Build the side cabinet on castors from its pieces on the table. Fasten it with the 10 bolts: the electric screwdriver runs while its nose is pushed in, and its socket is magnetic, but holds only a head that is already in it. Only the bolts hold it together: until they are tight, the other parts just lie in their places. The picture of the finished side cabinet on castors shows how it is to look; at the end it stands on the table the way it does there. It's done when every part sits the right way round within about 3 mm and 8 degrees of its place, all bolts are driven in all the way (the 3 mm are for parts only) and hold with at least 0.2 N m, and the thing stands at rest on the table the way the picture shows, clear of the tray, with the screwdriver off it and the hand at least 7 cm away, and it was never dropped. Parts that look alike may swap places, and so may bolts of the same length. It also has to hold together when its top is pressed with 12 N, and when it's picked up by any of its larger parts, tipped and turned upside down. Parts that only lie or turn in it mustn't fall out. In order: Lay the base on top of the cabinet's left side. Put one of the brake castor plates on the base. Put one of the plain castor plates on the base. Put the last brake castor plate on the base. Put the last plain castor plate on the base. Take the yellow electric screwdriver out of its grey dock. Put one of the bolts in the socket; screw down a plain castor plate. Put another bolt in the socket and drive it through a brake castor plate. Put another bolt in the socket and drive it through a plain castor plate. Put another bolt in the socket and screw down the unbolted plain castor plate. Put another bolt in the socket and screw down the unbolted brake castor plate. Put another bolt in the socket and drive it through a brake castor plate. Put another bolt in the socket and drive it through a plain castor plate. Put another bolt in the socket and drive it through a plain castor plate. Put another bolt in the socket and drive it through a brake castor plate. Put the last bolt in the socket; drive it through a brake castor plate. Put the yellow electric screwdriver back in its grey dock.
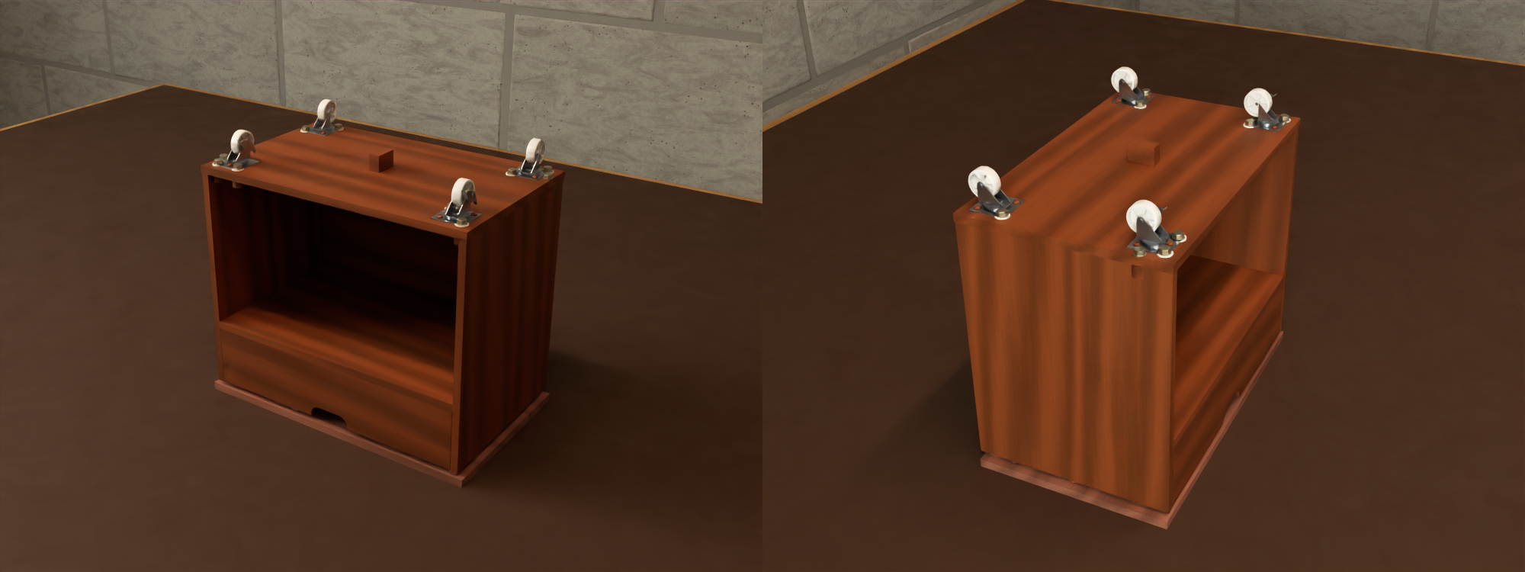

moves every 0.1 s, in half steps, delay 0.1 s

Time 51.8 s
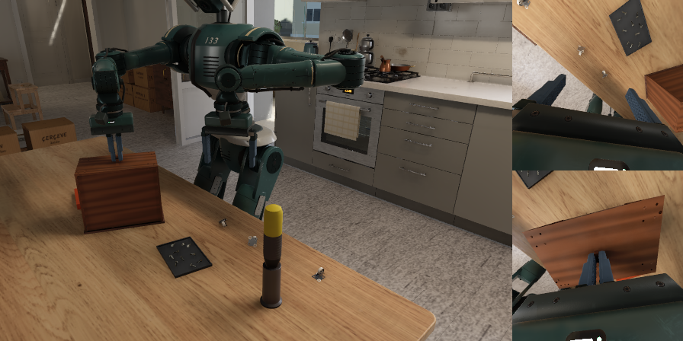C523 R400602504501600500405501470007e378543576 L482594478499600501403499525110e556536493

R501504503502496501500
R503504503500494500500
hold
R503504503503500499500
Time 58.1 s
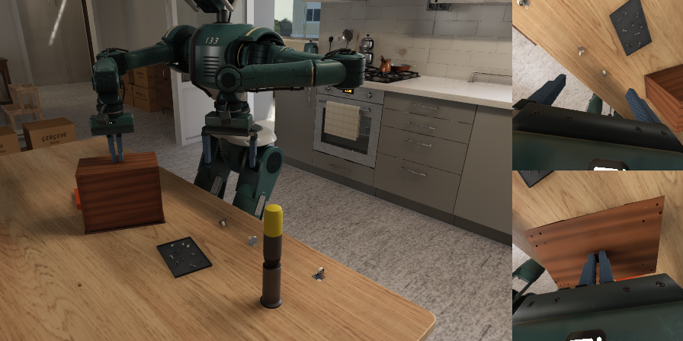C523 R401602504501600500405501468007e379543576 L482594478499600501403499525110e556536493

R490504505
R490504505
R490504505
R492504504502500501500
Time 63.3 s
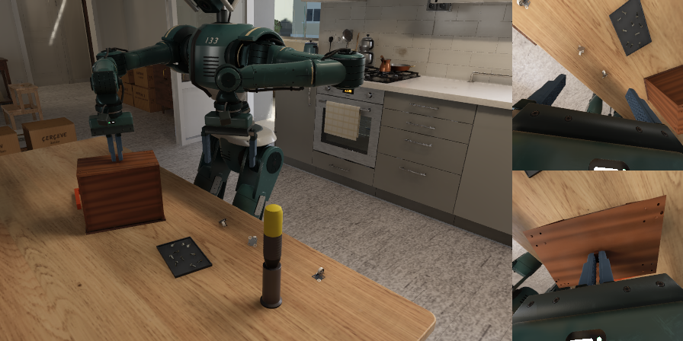C523 R400602505501600503408502462007e379543575 L482594478499600501403499525110e556536493

hold
R500506500
hold
R500504500
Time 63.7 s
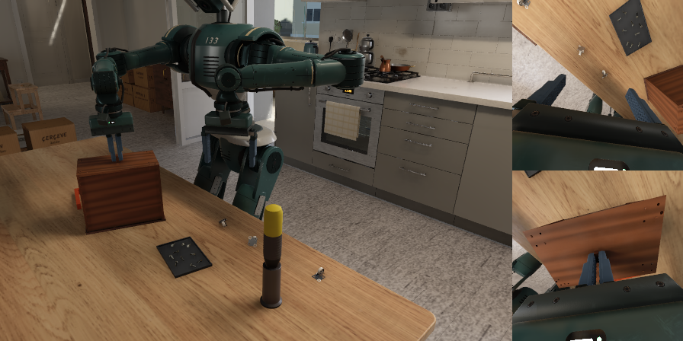C523 R400602505501600502408502462007e378543576 L482594478499600501403499525110e556536493

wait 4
R502502501
R499504502
hold
R501504503
R501504504
R502504507
R502504507
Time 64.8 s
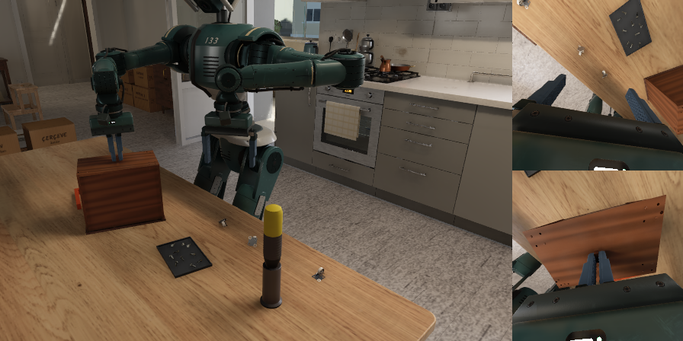C523 R400602505501600502408502462007e378543576 L482594478499600501403499525110e556536493

R504504508
R506504508
R508504509
R508504507
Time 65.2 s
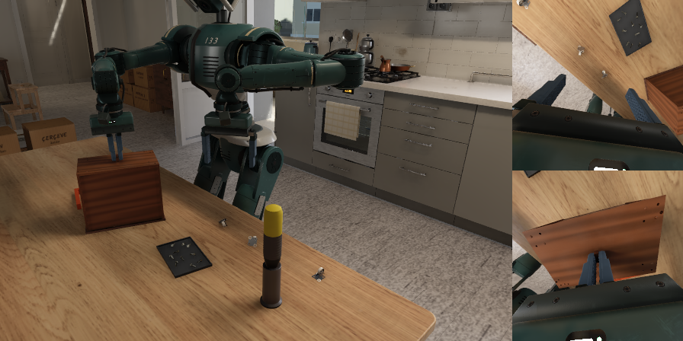C523 R400602506500600501407501462007e377543577 L482594478499600501403499525110e556536492

R505502504
R504500501
R502498501
R502500501
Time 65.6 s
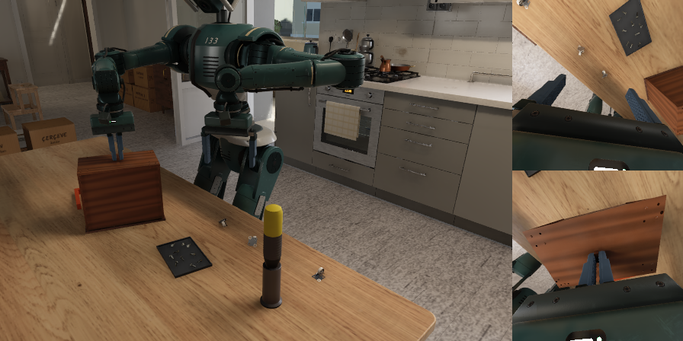C523 R400601506500600502407501462007e377542577 L482595478499600501403499525110e556536493

R502502501
R502504501
R502504501
R504506501
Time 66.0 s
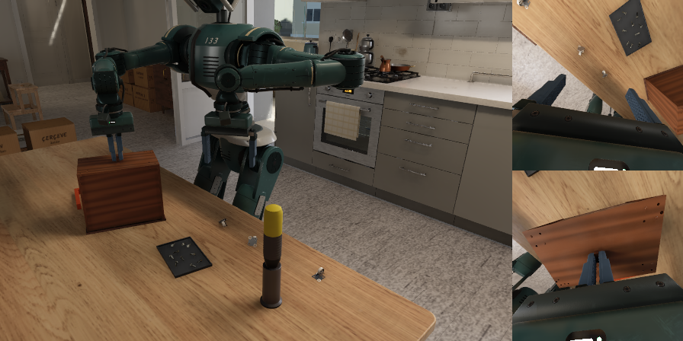C523 R400602506501600502408502462007e378543576 L482594478499600501403499525110e556536493

hold
R502508501
R502506501
hold
R502504501
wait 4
R500502500
hold
R500504500
R502504501
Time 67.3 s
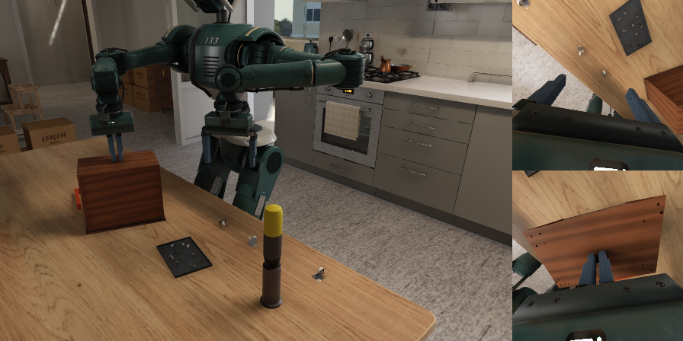C523 R400602506501600503408501462007e378543576 L482594478499600501403499525110e556536493

R504504499
hold
R506504500
R509504499
R509502497
R511502497
R511504497
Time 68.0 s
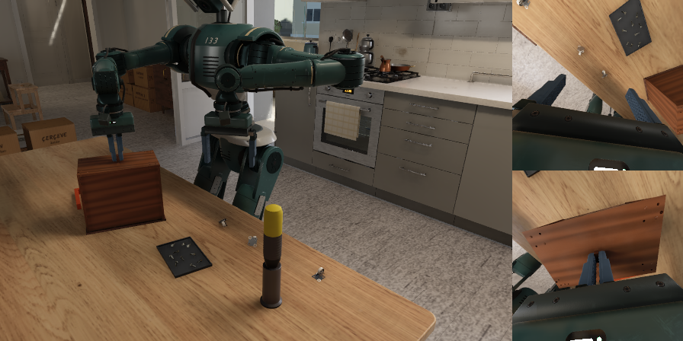C523 R400602505500600503407501462007e378543576 L482594478499600501403499525110e556536492

R512504496
R512504496
R509504497
R507504498
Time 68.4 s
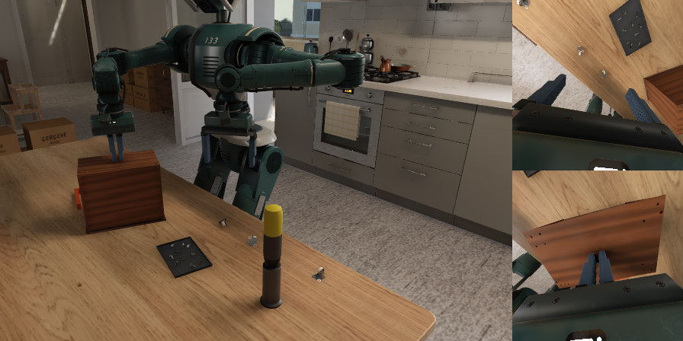C523 R400602505500600503407501462007e379542575 L482594478499600501403499525110e556536492

R504502499
R504502499
R503502499
R501502498
R500504500
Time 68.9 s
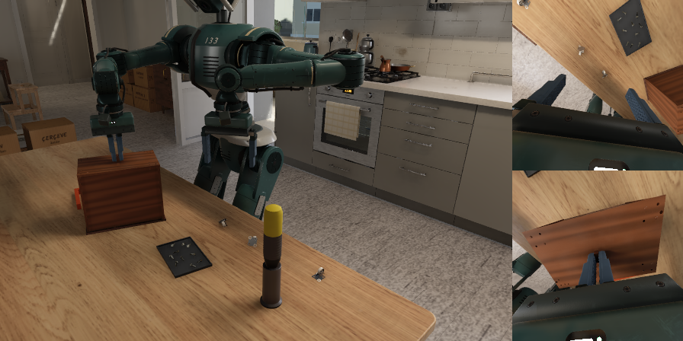C523 R400602505500600503408501462007e379542575 L482594478499600501403499525110e556536493

hold
R500502500
hold
R501504498
hold
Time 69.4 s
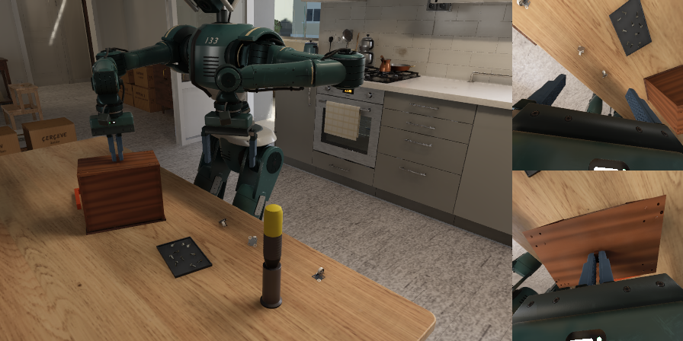C523 R400602505501600503408502462007e378543576 L482594478499600501403499525110e556536493

R500504500
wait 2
R501504496
R499504496
R497504495
hold
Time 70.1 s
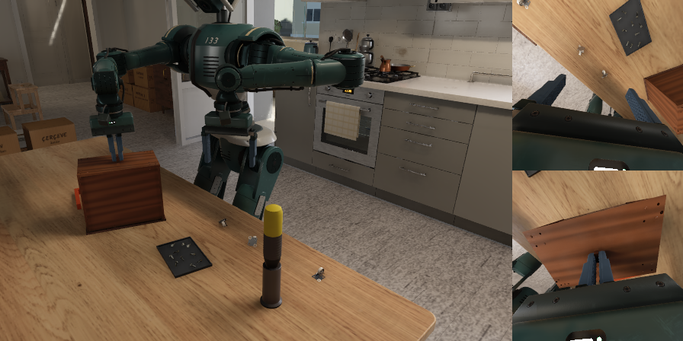C523 R400602505501600503408502462007e379543575 L482594478499600501403499525110e556536493

R497504495
R496504492
R492504493
hold
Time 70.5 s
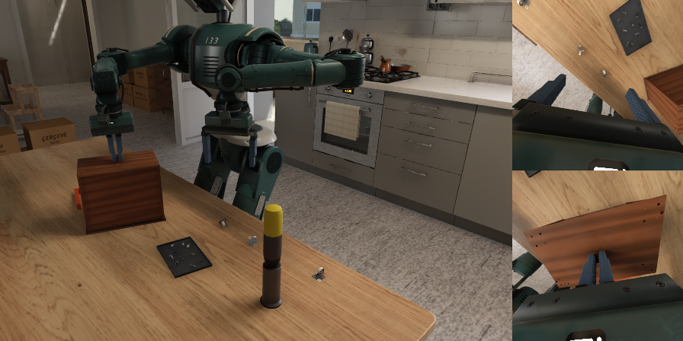C523 R400602505501600503408502462007e379543575 L482594478499600501403499525110e556536493

R493502496
hold
hold
hold
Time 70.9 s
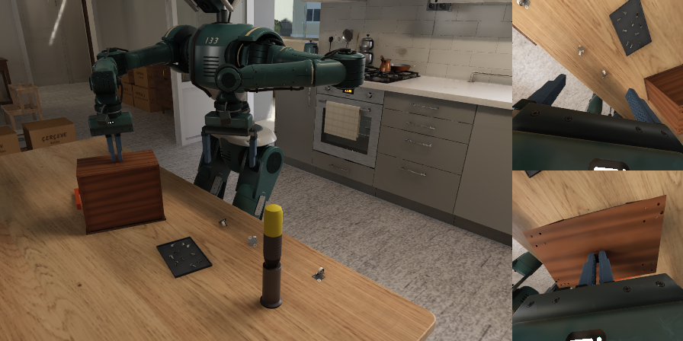C523 R400602505501600503408503462007e379543575 L482594478499600501403499525110e556536493

hold
Re498476499
hold
R493502496
hold
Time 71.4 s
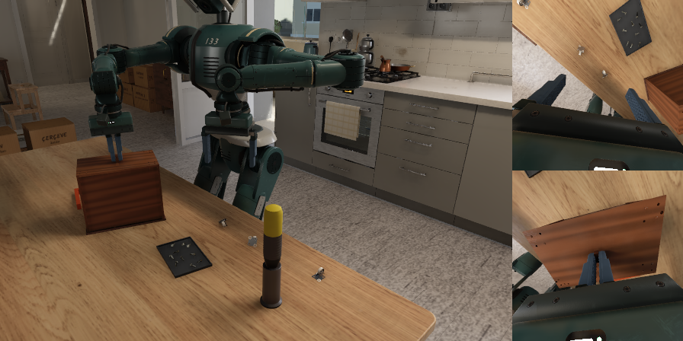C523 R400602505501600503408503462007e379540575 L482594478499600501403499525110e556536493

hold
hold
hold
hold
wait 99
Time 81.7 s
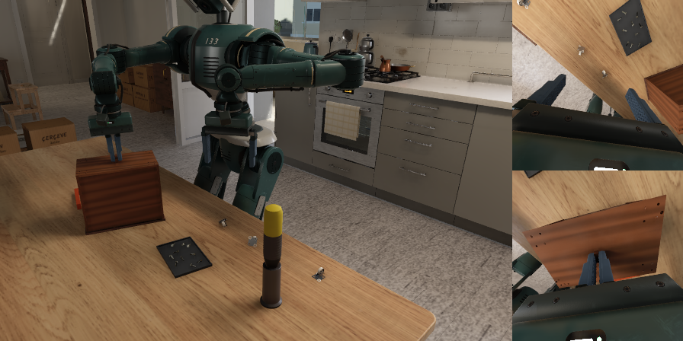C523 R399602505501600503408502462007e379540575 L482594478499600501403499525110e556536493

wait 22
R497502497500500500519
hold
hold
hold
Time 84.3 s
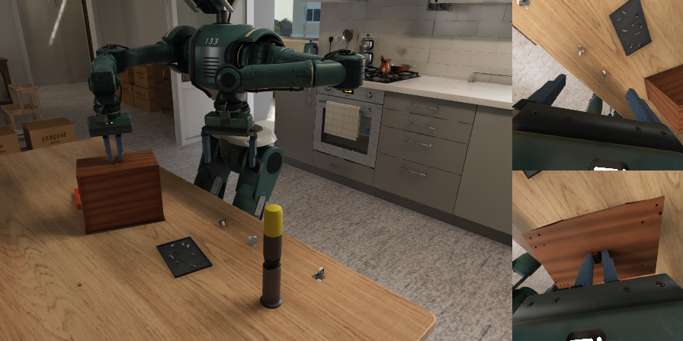C523 R399602504501600503408502462021e379540575 L482594478499600501403499525110e556536493

R500494500
R500482500
R502468501
R503454499
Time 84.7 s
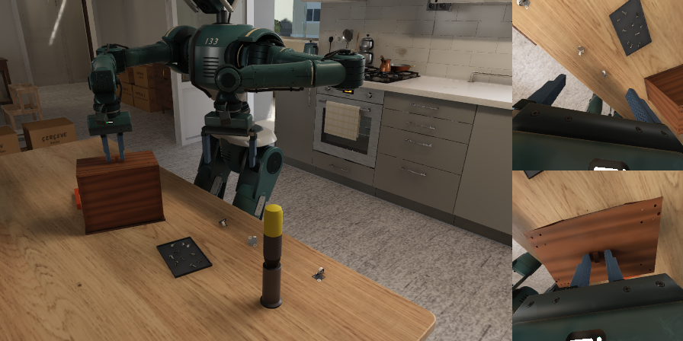C523 R399600504501600503408502462026e379539575 L482594478499600501403499525110e556536493

R501450498
R497456501
R497468503
R497484501
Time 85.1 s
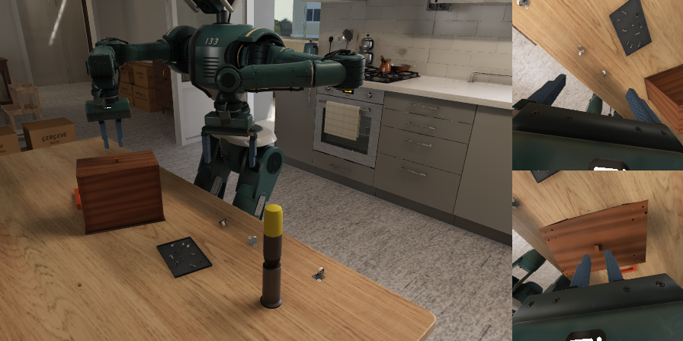C523 R399590504501600503408502462026e379534575 L482594478499600501403499525110e556536493

R500496500
hold
hold
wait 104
R497500503 L503502497500500500460
